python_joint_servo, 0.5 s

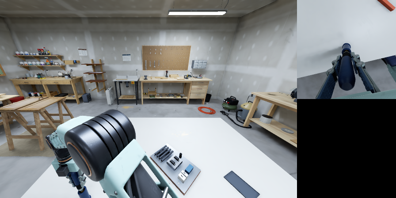R joints -61 38 -2 83 1 58 58, 320 487 169, 0 0 -100, 0 -100 0, 29. Torso joints 328. Base. Camera 13 135 742, 93 0 -37, 0 -100 0
arm.servo_j([-1.056, 0.671, -0.032, 1.453, 0.023, 1.020, 1.018])
arm.gripper.move(0.029)
torso.move(0.328)
base.move(0.000, 0.000, 0.000)

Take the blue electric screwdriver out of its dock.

arm.servo_j([-1.057, 0.652, -0.034, 1.442, 0.023, 1.050, 1.018])
arm.gripper.move(0.015)
torso.move(0.387)
